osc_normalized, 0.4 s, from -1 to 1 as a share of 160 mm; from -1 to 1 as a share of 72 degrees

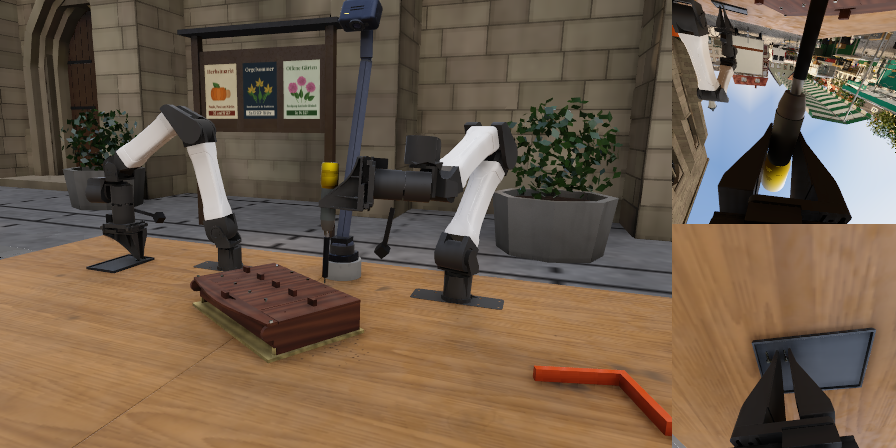R 114 -561 21, 0 0 -100, 100 9 0, 12. L 277 73 230, 26 -96 5, 96 26 5, 29. Camera 1119 433 368, -91 -37 -19, -38 93 1

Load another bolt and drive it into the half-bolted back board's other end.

[0.004, -0.002, -0.036, 0.011, 0.002, 0.000, 0.68, 0.000, 0.000, 0.000, 0.000, 0.000, 0.000, 0.35]
